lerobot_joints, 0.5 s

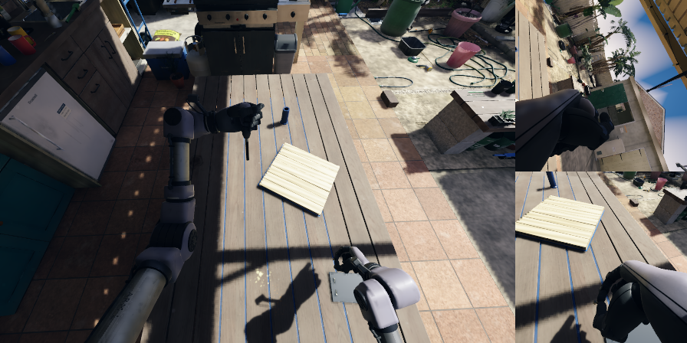R joints -33 20 137 17 -80 62, 275 -275 857, -9 53 -84, 74 -53 -41, 0, tips 17 41 107, 21 53 108, 5 44 66, -12 42 59, -28 39 53. L joints 46 -2 76 94 -84 52, 600 -14 1233, -55 -78 31, -76 62 20, 0, tips 35 -63 103, 21 -37 69, 5 -36 68, -11 -32 63, -26 -32 57. Torso joints 568. Base. Head 0 60. Camera 227 0 1585, 50 0 -87, 0 -100 0
{"right_j1.pos": -33.0, "right_j2.pos": 19.9, "right_j3.pos": 137.5, "right_j4.pos": 16.8, "right_j5.pos": -79.5, "right_j6.pos": 61.9, "right_grip.pos": 0, "right_thumb_x.pos": 16.7, "right_thumb_y.pos": 41.3, "right_thumb_z.pos": 107.5, "right_index_x.pos": 21.5, "right_index_y.pos": 53.3, "right_index_z.pos": 108.2, "right_middle_x.pos": 5.0, "right_middle_y.pos": 44.0, "right_middle_z.pos": 65.8, "right_ring_x.pos": -11.6, "right_ring_y.pos": 41.6, "right_ring_z.pos": 58.5, "right_little_x.pos": -27.5, "right_little_y.pos": 39.4, "right_little_z.pos": 53.4, "left_j1.pos": 46.3, "left_j2.pos": -2.2, "left_j3.pos": 75.6, "left_j4.pos": 93.5, "left_j5.pos": -84.3, "left_j6.pos": 52.1, "left_grip.pos": 0, "left_thumb_x.pos": 35.1, "left_thumb_y.pos": -62.8, "left_thumb_z.pos": 103.4, "left_index_x.pos": 21.0, "left_index_y.pos": -36.9, "left_index_z.pos": 69.0, "left_middle_x.pos": 5.0, "left_middle_y.pos": -35.9, "left_middle_z.pos": 68.3, "left_ring_x.pos": -10.6, "left_ring_y.pos": -32.1, "left_ring_z.pos": 63.0, "left_little_x.pos": -26.0, "left_little_y.pos": -32.5, "left_little_z.pos": 57.2, "t1.pos": 568.0, "forward.pos": 0.0, "left.pos": 0.0, "turn_left.pos": 0.0, "pan.pos": -0.1, "tilt.pos": 60.0}

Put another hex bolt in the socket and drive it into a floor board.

{"right_j1.pos": -17.3, "right_j2.pos": 16.4, "right_j3.pos": 129.9, "right_j4.pos": 38.2, "right_j5.pos": -86.3, "right_j6.pos": 60.8, "right_grip.pos": 0, "right_thumb_x.pos": 16.8, "right_thumb_y.pos": 42.9, "right_thumb_z.pos": 106.9, "right_index_x.pos": 21.4, "right_index_y.pos": 50.1, "right_index_z.pos": 105.8, "right_middle_x.pos": 5.0, "right_middle_y.pos": 44.0, "right_middle_z.pos": 64.8, "right_ring_x.pos": -11.6, "right_ring_y.pos": 42.2, "right_ring_z.pos": 58.5, "right_little_x.pos": -27.6, "right_little_y.pos": 39.4, "right_little_z.pos": 52.4, "left_j1.pos": 46.2, "left_j2.pos": -2.3, "left_j3.pos": 76.1, "left_j4.pos": 93.1, "left_j5.pos": -84.2, "left_j6.pos": 52.2, "left_grip.pos": 0, "left_thumb_x.pos": 34.4, "left_thumb_y.pos": -64.7, "left_thumb_z.pos": 102.1, "left_index_x.pos": 19.0, "left_index_y.pos": -43.9, "left_index_z.pos": 56.2, "left_middle_x.pos": 8.0, "left_middle_y.pos": -43.5, "left_middle_z.pos": 57.9, "left_ring_x.pos": -8.7, "left_ring_y.pos": -44.1, "left_ring_z.pos": 54.2, "left_little_x.pos": -25.0, "left_little_y.pos": -41.5, "left_little_z.pos": 49.2, "t1.pos": 568.1, "forward.pos": 0.2, "left.pos": -0.2, "turn_left.pos": 0.0, "pan.pos": -0.1, "tilt.pos": 60.0}
